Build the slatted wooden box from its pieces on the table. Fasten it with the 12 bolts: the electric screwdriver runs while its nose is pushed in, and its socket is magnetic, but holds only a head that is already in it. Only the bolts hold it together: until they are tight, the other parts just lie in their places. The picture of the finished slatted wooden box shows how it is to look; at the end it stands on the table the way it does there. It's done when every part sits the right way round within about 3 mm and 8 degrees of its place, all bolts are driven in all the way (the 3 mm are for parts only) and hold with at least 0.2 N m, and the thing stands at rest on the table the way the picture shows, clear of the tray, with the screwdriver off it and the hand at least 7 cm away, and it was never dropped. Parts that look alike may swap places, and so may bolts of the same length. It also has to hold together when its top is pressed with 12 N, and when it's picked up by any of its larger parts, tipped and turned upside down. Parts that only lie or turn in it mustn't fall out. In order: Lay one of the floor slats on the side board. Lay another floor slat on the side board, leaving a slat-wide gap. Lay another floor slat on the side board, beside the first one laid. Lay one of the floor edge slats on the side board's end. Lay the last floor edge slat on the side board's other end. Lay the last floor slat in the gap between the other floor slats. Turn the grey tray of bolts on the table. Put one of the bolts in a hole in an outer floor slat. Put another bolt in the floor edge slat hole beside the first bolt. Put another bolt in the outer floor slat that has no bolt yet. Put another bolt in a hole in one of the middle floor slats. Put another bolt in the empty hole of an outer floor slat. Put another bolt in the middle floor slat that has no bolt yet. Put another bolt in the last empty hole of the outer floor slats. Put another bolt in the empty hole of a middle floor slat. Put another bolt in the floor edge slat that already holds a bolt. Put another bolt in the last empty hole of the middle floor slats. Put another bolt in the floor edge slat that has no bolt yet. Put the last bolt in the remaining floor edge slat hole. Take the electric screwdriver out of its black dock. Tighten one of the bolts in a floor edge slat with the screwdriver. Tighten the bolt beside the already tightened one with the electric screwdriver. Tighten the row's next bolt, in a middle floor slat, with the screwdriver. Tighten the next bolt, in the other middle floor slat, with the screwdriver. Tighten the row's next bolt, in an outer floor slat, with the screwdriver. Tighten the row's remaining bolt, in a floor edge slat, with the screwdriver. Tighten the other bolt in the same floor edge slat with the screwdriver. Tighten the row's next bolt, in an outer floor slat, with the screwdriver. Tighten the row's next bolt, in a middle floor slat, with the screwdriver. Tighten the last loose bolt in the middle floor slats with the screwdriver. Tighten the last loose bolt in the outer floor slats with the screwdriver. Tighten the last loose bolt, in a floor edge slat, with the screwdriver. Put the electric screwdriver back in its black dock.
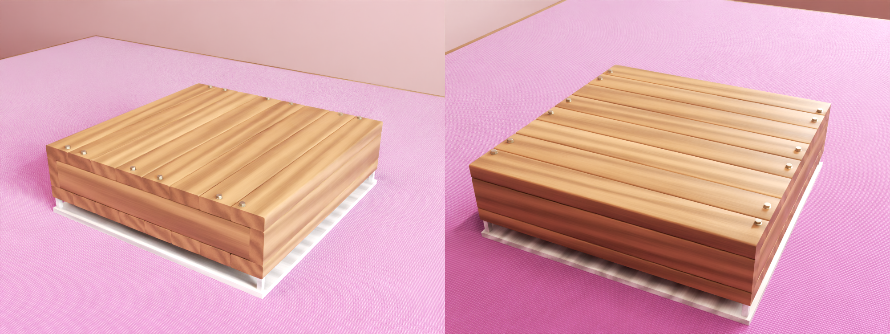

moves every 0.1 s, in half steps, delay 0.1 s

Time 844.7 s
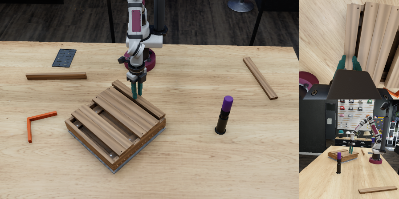C548 R484746475497600495431494428021

R500502500497502504506
R500502500497500504500
R500500502497500504505
R502500502497500504500
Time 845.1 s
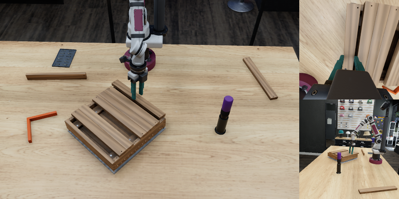C548 R484746475494600493431491429033

R502500500498500502504
R500500500498500502500
R500500500498500502500
hold
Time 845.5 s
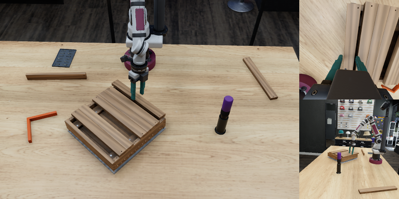C548 R484746475492599491431488429042

hold
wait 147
R500504500
R500506500
R498508500
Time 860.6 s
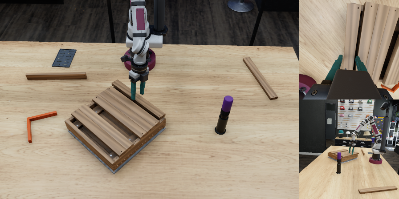C548 R484746475492599490431487429042

R498510500
R500508498
R500506498
R500504500
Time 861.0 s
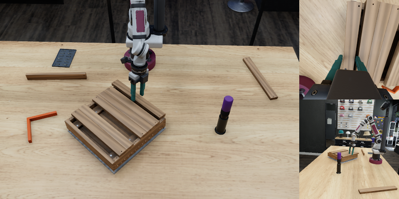C548 R484748475492599490431487429042

R500502500
hold
R500500500500500500460
R500500500500500500460
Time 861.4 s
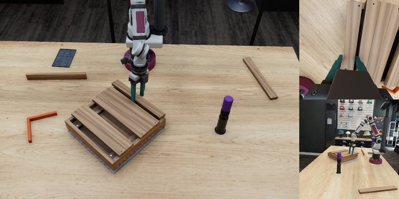C548 R484748475492599490431487429042

R498500500500500500460
hold
R500500500
hold
R500500500500500500460
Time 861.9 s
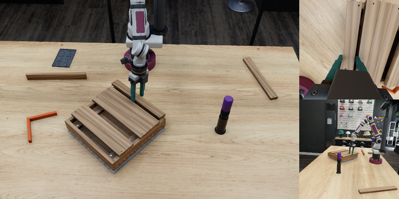C548 R484748475492599490431487429040

hold
hold
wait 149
R500496500
R500488500
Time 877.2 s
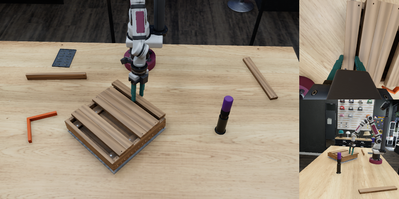C548 R484748475492599490431487429037

R500484498
R501488496505500497500
R501494492505500495500
R503496492505500495500
